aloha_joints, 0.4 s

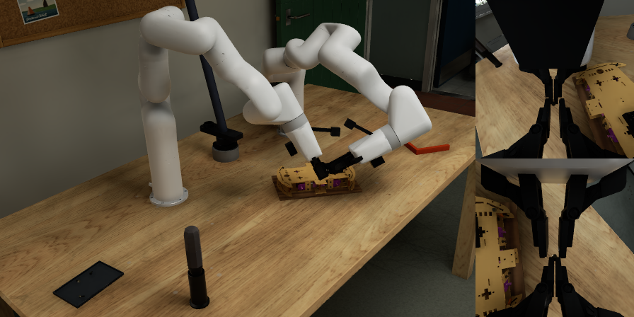R joints 56 2 -29 144 -46 7 26, 478 -81 123, 48 13 -87, 65 -72 25, 2. L joints 46 57 -45 76 84 113 26, 517 -39 138, -60 -67 -44, -64 73 -25, 13. Camera 1227 -1187 815, -63 64 -44, 73 68 -6
[0.794, 0.999, -0.793, 1.324, 1.469, 1.973, 0.458, 0.14, 0.984, 0.043, -0.511, 2.516, -0.797, 0.115, 0.459, 0.02]

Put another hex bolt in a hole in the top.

[0.810, 0.990, -0.790, 1.345, 1.474, 1.956, 0.459, 0.14, 0.984, 0.043, -0.511, 2.516, -0.796, 0.115, 0.458, 0.00]
